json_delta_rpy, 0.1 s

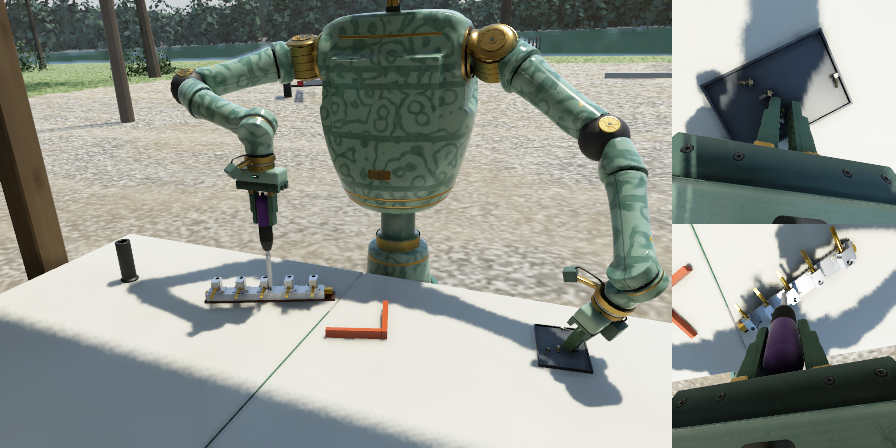R 363 -202 215, 2 -1 -100, 2 -100 1, 32. L 327 471 18, -23 -40 -89, -87 50 0, 11. Base. Camera 1300 437 618, -84 -41 -35, -42 91 -4

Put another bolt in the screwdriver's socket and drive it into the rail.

{"right": {"position": {"x": 1.6, "y": -0.1, "z": 0.0}, "rotation": {"roll": 0.3, "pitch": 0.0, "yaw": 0.1}, "grip": 0.00}, "left": {"grip": 0.00}}
